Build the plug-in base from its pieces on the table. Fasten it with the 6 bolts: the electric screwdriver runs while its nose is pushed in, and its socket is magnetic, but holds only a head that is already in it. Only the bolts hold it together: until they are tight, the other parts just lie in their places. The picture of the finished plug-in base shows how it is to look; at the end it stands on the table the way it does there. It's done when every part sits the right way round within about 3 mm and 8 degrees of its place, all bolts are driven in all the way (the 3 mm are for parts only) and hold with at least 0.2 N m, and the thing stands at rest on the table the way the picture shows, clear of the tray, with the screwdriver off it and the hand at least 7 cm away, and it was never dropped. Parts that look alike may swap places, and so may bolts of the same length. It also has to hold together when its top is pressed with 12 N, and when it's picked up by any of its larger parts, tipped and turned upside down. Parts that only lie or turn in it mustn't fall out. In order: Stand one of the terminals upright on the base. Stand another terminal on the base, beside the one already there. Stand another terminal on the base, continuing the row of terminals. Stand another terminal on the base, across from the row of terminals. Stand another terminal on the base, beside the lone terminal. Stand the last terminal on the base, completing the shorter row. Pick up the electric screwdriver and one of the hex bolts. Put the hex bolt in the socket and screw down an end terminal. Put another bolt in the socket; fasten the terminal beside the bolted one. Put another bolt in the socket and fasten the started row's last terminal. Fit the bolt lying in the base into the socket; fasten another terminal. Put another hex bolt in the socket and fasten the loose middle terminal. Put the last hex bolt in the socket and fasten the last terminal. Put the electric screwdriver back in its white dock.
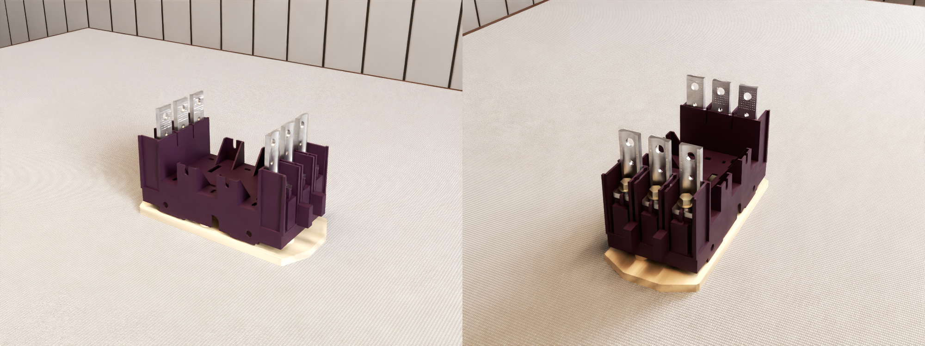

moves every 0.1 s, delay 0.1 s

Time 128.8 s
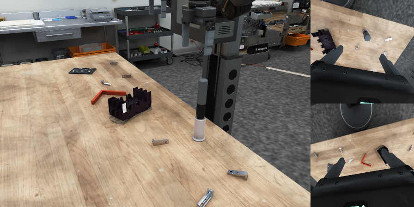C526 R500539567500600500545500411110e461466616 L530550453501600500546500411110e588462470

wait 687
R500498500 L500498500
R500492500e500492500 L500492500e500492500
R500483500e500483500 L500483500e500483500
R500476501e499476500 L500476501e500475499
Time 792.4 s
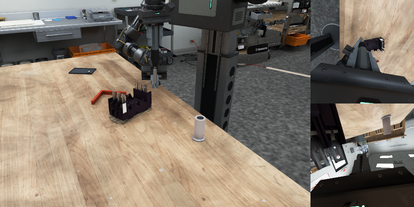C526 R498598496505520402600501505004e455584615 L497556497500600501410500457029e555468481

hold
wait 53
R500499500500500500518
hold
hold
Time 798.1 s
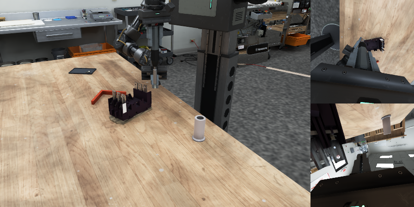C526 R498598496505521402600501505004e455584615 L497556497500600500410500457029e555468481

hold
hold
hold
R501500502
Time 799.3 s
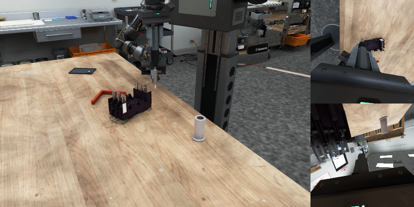C526 R497596508505521402600501505000e452584625 L497556497501600500410501457029e554468481

R496498501503498502500
R492497499505496504500
R487495498509494508500 L499499501
R483494498512490511500 L498498504
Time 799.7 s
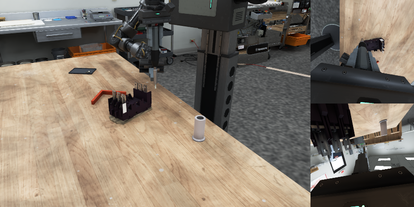C526 R494595508508529405599507511000e444577623 L497556497501600500410501457029e554468481

R479494497515486513500 L494497510
R474496497517483514500 L490496516
R471502498518481514500e465432474 L485494524
R469510499519479513500 L482493529
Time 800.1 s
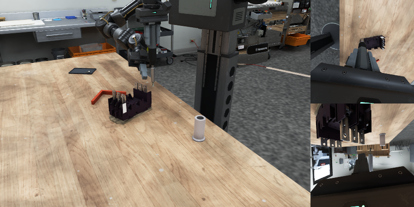C526 R484593507521551417591521536000e428552615 L493555503501600500410501457029e550467485

R470517500518476511500 L481494530
R472522501516476509500 L482498526
R475525498513478507500 L486505520
R481526496510481505500 L490510512e488505510
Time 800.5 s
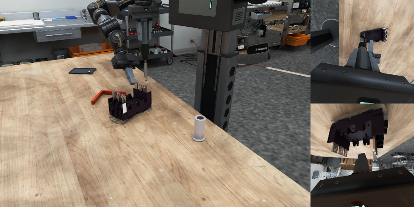C526 R472602507537571440571521568000e425538604 L486555514501600500410501457029e541468493

R489524494507485503500 L495514504
R495522493505490502500 L498517499
R502521493503495501500 L499518498
R505518492501498501500 L499516498
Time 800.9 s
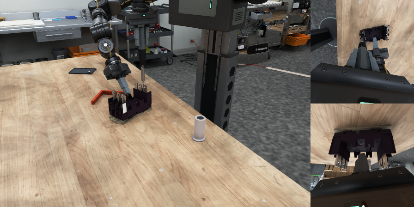C526 R469612504543576452558517580000e429537595 L484562515501600500410500457029e539473493

R506515493 L499512500
R506511495 L500508500
R504508497 L500505500
R502505498 L500503500
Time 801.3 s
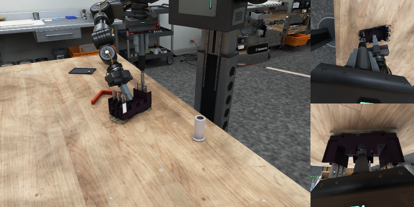C526 R471617501543577453558517580000e432541592 L484567515501600500410501457029e537476493

hold
hold
hold
R501500501
hold
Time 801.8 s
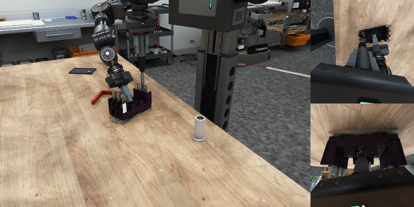C526 R471618501543577453558517580000e432541591 L483568515501600500410501457029e537476493

hold
R500499500
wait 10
L499500500
L498502499
L499502499
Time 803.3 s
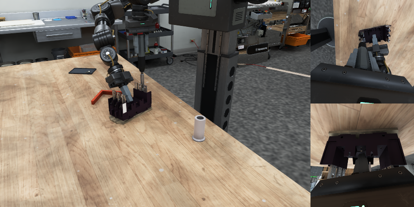C526 R471618501543577453558517580000e432541591 L483568514501600500410501457029e537477493

L500501500
L500501500
L501502500
L501502500
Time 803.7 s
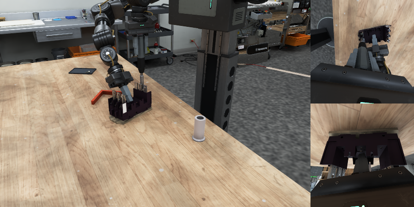C526 R471618501543577453558517580000e432541591 L483569514501600500410501457029e537478493

L500503501
L500504501
L500498500
hold
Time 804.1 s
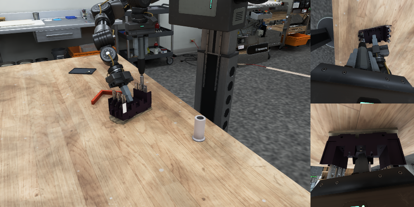C526 R471618501543577453558517580000e432541591 L483569514501600500410500457029e536478493

hold
hold
hold
hold
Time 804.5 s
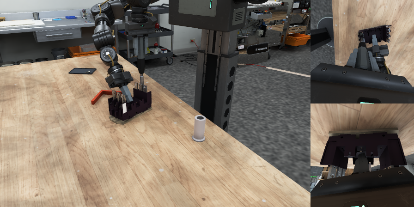C526 R471618501543577453558517580000e432541591 L483570514501600500410501457029e537478493

hold
L500499501
L500500501
L500500501
L499500501
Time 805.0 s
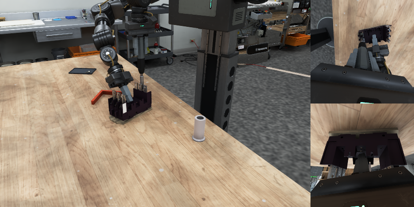C526 R471618501543577453558517580000e432541591 L483570514501600500410500457029e536478493

L499500501
L500500502
L501500502
L501500501
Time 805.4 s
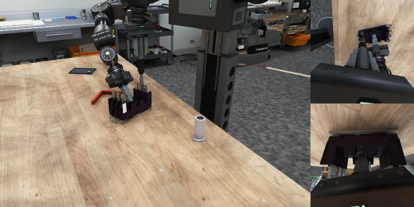C526 R471618501543577453558517580000e432541591 L482570515501600500410500457029e536478493

hold
L501500499
L501500498
L501500499
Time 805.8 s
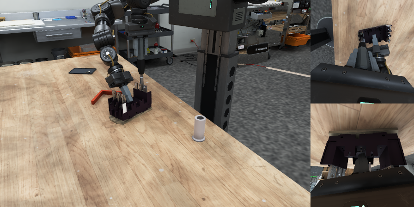C526 R471618501543577453558517580000e432541591 L483571514501600500410500457029e536479493

L501500500
L501500500
hold
hold
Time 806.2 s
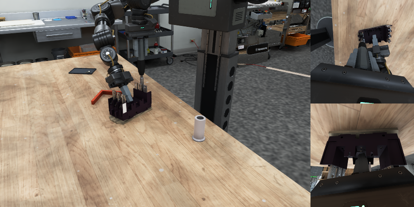C526 R471618501543577453558517580000e432541591 L483571514500600500410500457029e536479492

hold
hold
hold
Le498527489
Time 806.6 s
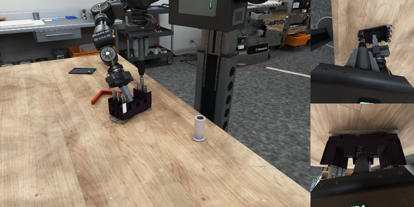C526 R471618501543577453558517580000e432541591 L483571514500600500410500457029e536479492

L500500501
R500503500 L501504499
R500506500 L501505500
R500507501 L501505501
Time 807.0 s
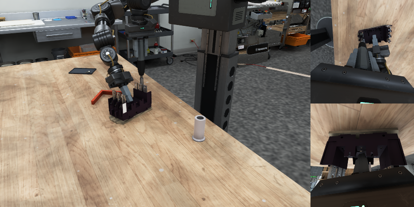C526 R471619501543577453558517580000e433541591 L483572514500600500410501457029e536487489

R500507500 L500506501
R500508500 L500507500
L500507499
hold
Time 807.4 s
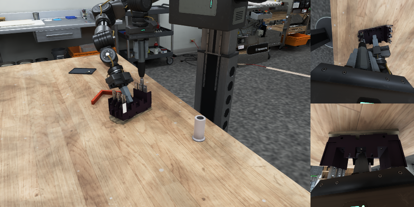C526 R471619501543576452558518580000e433542591 L483574515500600499410499457029e535488489

L500505499
R500509501 L500506499
hold
L500506499
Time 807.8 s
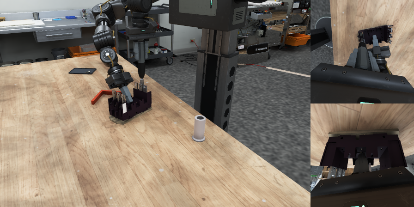C526 R471619501543576452558518580000e433542591 L483574515500600499410499457029e535488489

L500506499
L500507499
hold
hold
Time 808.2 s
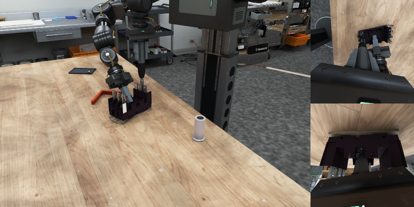C526 R471619501543576451558518580000e433542591 L483575515500600499410499457029e535489489

hold
hold
L500506499
L500506499
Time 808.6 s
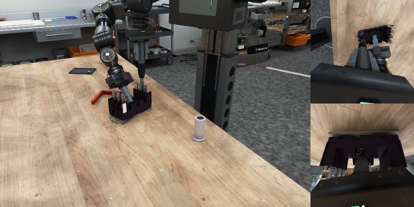C526 R471619501543576451558518580000e433542591 L483575514500600499410499457029e535489489

L500507499
hold
hold
hold
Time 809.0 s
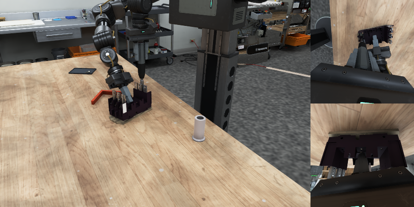C526 R471619501543576451558518580000e433542591 L483575514500600499410499457029e535489489

L500507499
hold
hold
hold
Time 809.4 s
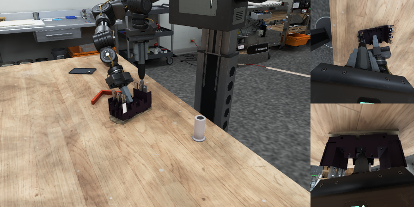C526 R471619501543576451558518580000e433542591 L483576514500600499410499457029e535489489

L500507499
hold
hold
hold
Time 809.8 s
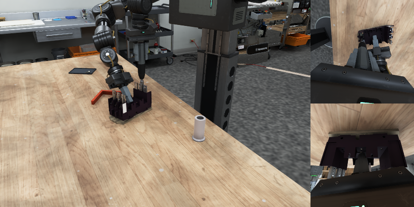C526 R471619501543576451558518580000e433542591 L483576514500600499410499457029e535489489

hold
Re517545509 Le498535494
hold
R500509501
hold
